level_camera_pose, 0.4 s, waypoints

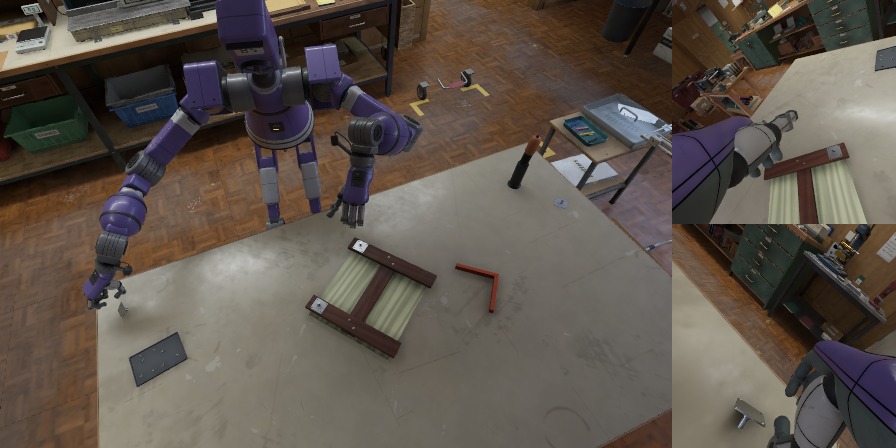R -755 1076 554, -1 100 0, -78 0 -63, 14, tips 17 27 106, 17 68 108, 6 44 74, -10 40 66. L 4 826 675, 0 100 0, 22 -1 98, 0, tips 65 -96 80, 23 -81 105, 5 -84 111, -13 -79 106. Base. Camera 1119, -4 79 61, 100 5 0
R311769388499600500422500437014t500500500i500500500m500500500r500500500 L501706419500600500522499598000t500500500i500500500m500500500r500500500 B500500500

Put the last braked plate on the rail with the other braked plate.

R318774385499600500422500437014i499500500 Li500501499r499500500
